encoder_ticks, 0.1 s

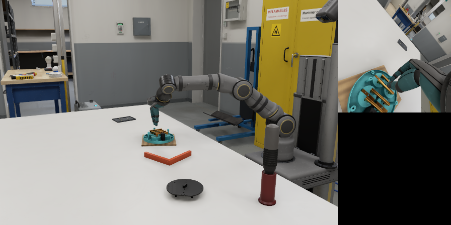R joints 12 43 -4 48 -32 79 77, 575 -227 79, 0 1 -100, 3 -100 -1, 0, tips 13 32 104, 13 48 105, 5 37 62. Torso joints 311. Base. Camera 1053 1020 448, -39 -89 -23, -92 40 -1
2183,2540,1999,2592,1680,2952,2925,0,13,32,104,13,48,105,5,37,62,311,0,0,2048

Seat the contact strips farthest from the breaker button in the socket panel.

2185,2618,2002,2481,1688,2979,2914,0,12,36,104,13,45,105,5,37,61,311,0,0,2048
